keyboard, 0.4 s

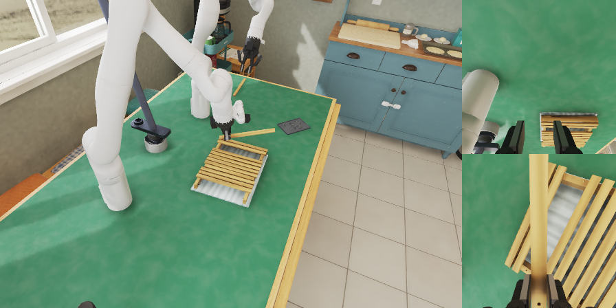R 24 721 909, 14 91 39, 12 37 -92, 15. L 113 651 1362, -21 85 -48, 94 3 -35, 30. Camera 889, 4 67 74, 100 -5 0

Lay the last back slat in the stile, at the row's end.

R> a6 f12 w17 k7 e8 j6 x2 L> a4 f16 w90 i11 q1 l4
